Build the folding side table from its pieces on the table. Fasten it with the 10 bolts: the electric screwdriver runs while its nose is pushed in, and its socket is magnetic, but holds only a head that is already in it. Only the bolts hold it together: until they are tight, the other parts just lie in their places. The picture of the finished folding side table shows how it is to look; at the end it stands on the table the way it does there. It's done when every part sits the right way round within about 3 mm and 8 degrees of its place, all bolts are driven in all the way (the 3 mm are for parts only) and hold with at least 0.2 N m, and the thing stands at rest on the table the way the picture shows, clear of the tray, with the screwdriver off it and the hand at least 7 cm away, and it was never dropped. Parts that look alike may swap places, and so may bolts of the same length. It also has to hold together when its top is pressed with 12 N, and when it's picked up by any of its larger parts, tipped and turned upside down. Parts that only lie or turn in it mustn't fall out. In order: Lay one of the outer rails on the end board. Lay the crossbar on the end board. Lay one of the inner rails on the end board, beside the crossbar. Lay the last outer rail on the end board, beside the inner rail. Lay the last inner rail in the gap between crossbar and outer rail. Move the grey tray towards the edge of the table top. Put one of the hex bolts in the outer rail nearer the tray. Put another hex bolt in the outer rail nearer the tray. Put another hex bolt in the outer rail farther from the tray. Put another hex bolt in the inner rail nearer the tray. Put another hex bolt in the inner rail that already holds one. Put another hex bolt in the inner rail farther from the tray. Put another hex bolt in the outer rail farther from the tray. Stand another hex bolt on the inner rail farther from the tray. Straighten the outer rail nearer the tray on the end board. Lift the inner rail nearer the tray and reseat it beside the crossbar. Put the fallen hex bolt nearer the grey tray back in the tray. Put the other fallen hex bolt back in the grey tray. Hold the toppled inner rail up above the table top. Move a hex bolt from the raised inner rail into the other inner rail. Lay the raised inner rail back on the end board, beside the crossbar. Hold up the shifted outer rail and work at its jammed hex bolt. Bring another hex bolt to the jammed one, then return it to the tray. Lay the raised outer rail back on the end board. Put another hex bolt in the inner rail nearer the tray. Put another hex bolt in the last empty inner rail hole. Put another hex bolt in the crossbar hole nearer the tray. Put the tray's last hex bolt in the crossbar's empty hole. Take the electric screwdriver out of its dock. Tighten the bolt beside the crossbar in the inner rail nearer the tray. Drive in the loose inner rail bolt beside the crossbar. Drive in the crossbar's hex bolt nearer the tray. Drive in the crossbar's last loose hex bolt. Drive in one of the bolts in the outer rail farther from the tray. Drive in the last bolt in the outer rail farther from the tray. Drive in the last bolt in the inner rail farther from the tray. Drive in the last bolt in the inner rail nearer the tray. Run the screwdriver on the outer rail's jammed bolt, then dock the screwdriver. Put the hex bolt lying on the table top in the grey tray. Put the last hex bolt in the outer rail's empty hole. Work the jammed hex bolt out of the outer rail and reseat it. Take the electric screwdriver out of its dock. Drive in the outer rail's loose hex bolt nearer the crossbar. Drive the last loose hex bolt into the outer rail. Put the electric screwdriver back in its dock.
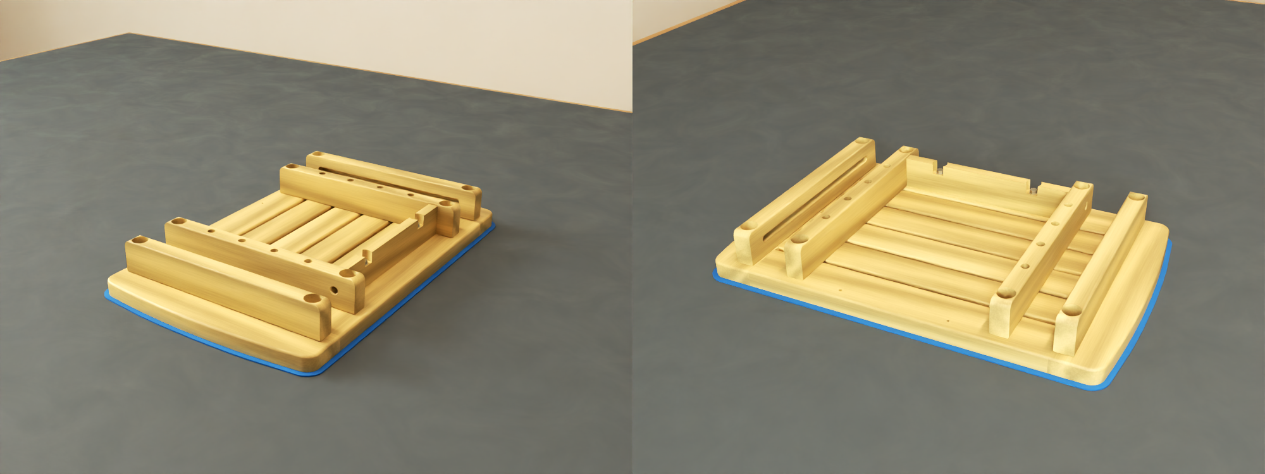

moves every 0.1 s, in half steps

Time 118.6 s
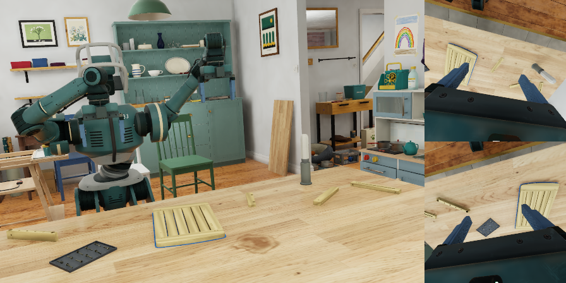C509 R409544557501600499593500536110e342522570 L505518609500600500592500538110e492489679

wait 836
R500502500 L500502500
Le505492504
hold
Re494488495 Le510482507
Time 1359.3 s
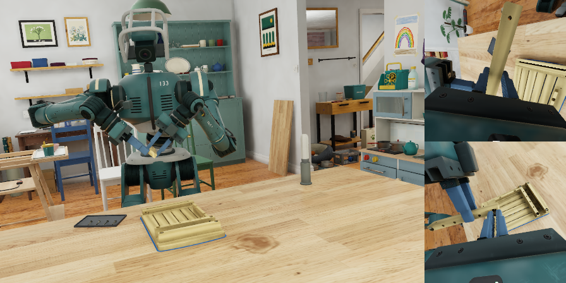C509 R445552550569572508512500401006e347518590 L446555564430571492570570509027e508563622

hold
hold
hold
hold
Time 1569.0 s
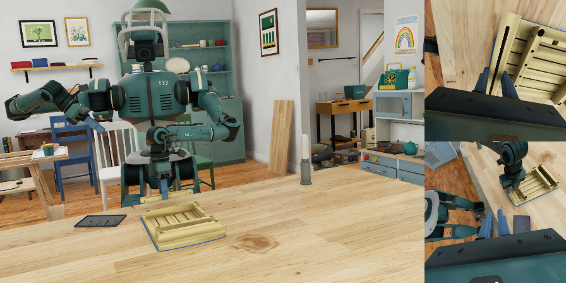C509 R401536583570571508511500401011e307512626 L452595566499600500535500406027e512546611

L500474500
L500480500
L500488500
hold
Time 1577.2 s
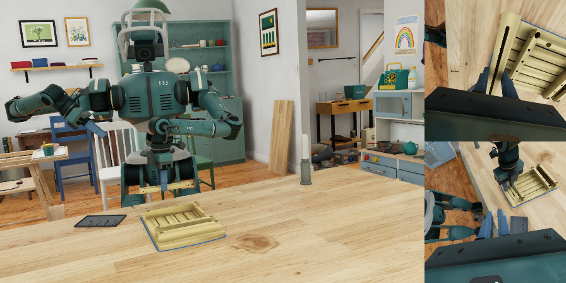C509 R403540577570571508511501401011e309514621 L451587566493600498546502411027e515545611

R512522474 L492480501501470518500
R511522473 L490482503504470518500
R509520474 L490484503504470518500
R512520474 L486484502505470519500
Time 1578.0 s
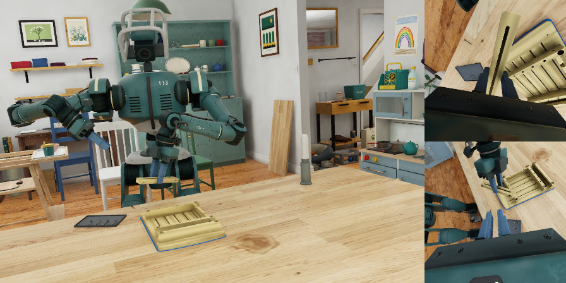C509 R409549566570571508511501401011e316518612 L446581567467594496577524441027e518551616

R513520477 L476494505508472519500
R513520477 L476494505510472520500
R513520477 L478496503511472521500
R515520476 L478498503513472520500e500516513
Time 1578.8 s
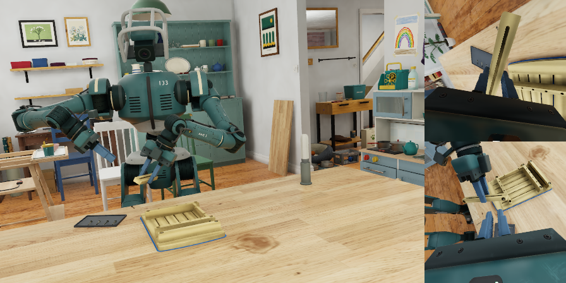C509 R415558557570571508511501401011e324523605 L436579569443582492581555481027e517560623

R516524479 L478498503517476521500
R516526482 L478498503515478519500
R519526485 L478496506514480518500
R518526489 L481494505512484514500
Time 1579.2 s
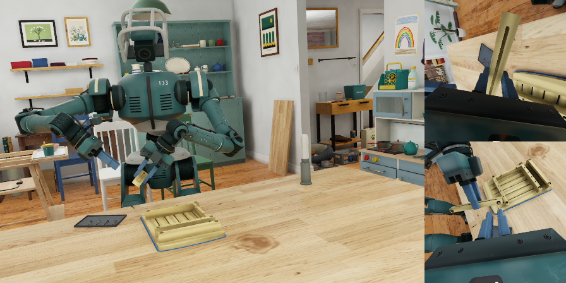C509 R419564553570571508511501401011e328525602 L431579570433574491574567502027e515565627

R518522493 L483492502510488510500
R514516495 L489492502
R511510498 L494494501
R506506499 L497494500500500500500
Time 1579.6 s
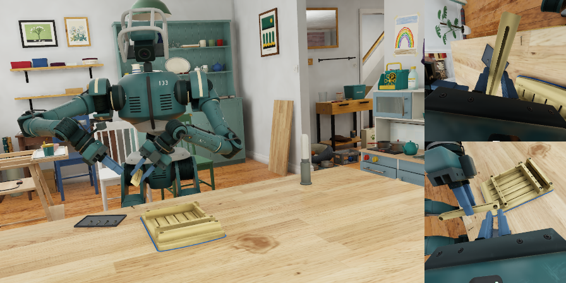C509 R422567552570571508511500401011e331527600 L429577570430571491570570509027e514566627

hold
hold
hold
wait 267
R500500500500502500519
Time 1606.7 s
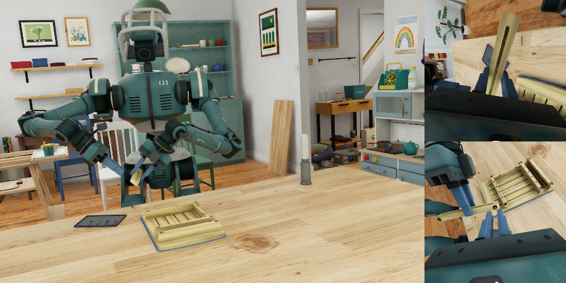C509 R422568552570571508511500401011e331527600 L429577570430571491570570509027e513566627

R500498500502506497500
R498496499506510492500e490496507
R495492496510518487500
R492492494514524485500
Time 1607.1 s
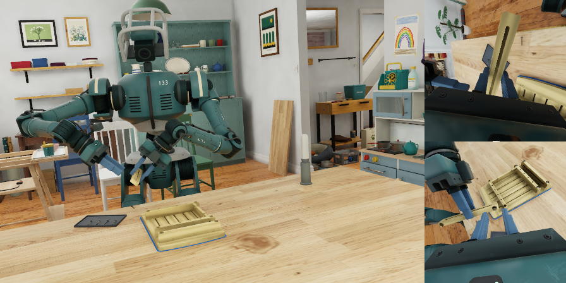C509 R422567551574567505503504400030e329527602 L429577570430571491570571509027e513565627

R491498496516526485500
R494502495516526482500
R498504496517526481500
R498506496517524481500
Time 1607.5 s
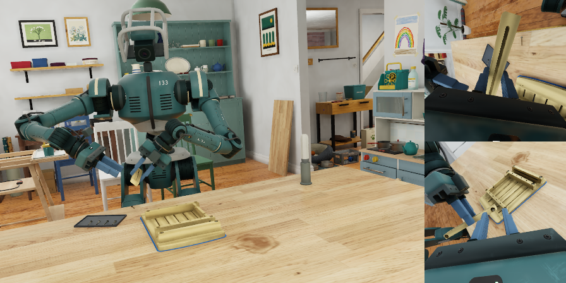C509 R421567550583556497483519403030e325530606 L429577570430571491570570509027e513566627

R500508497519522479500
R500510497519522479500
R502510497520522480500
R504508498520522480500
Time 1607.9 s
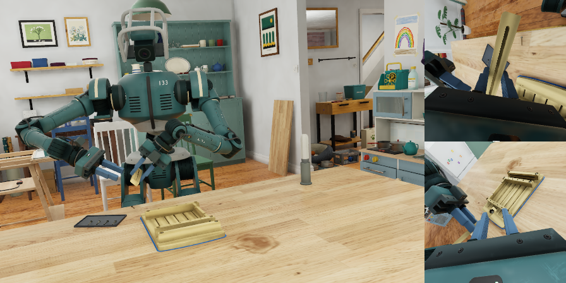C509 R421569550589545491473534410030e323534610 L429577570430571491570570509027e513566627

R504508498520520477500
R502510497520520477500
R502508497521518476500
R504508498521516476500
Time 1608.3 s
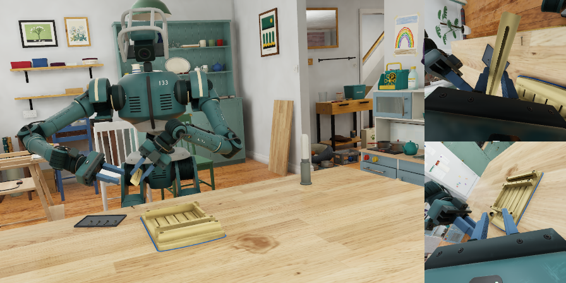C509 R421571549594530482468555423030e322540614 L429577570430571491570570509027e513566627

R506508499521516476500
R507508498521516476500
R508506499522514474500
R507506498522514474500
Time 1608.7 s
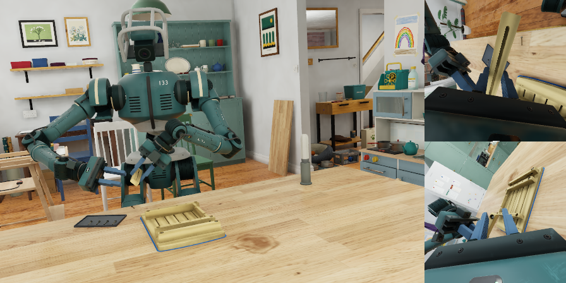C509 R423572549596516475472572437030e323547618 L429577570430571491570570509027e513566627

R507508498521512473500
R507508498521510473500
R506506499519508475500
R506502499517508478500
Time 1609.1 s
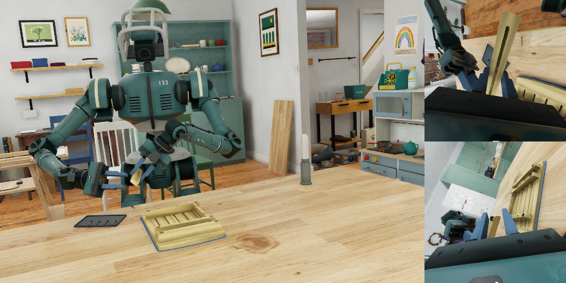C509 R424574549595501470483585451030e327556622 L429577570430571491570570509027e513566627

R506502499512506484500
R503502500507504490500
hold
hold
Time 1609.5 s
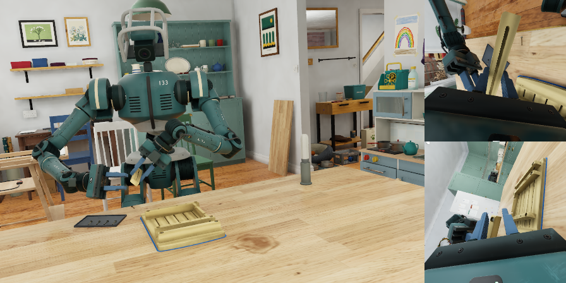C509 R425574549595497467487589455030e329559624 L429577570430571491570570509027e513566627

hold
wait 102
R504504501
R507506500
R507508500
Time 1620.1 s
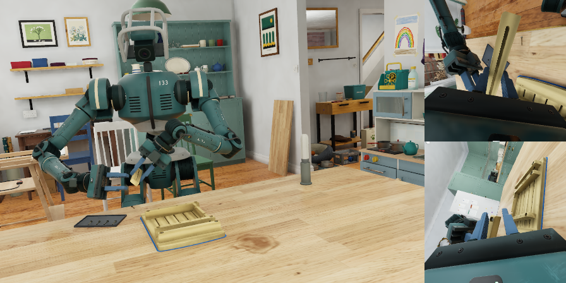C509 R426575549595497467487589455030e329560624 L429577570430571491570570509027e513566627

R506506499
R504504501
R504504501
hold
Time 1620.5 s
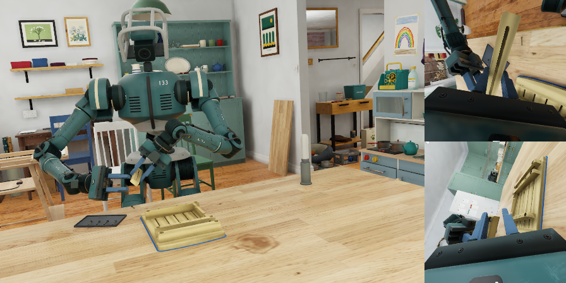C509 R427576549595497467487588455030e330560624 L429577570430571491570570509027e513566627

hold
R500502500
R503502500
R503502500
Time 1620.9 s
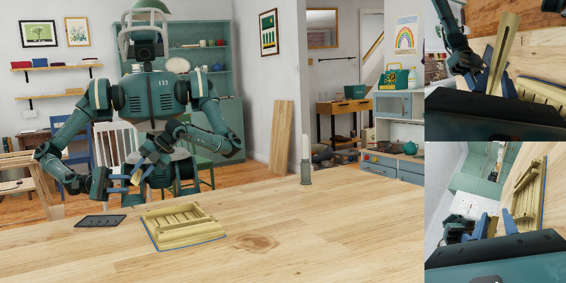C509 R427576549595497467487589455030e330561624 L429577570430571491571570509027e513566627

R503502500 L500500500
hold
R503502500
hold
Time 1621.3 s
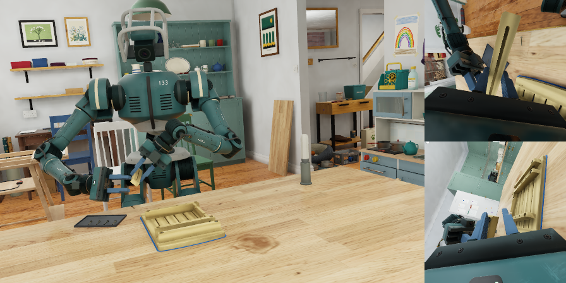C509 R427577549595497467487589455031e331561624 L429577570430571491571570509027e513566627

R502504501
R503504502
hold
R500500500 L500500500500500500500
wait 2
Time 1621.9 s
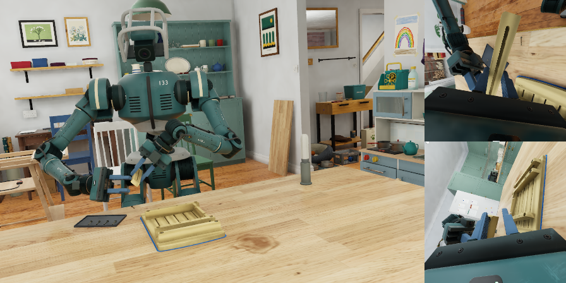C509 R427577549595497467487589455031e331561624 L429577570430571491571570510027e513566627

hold
hold
hold
hold
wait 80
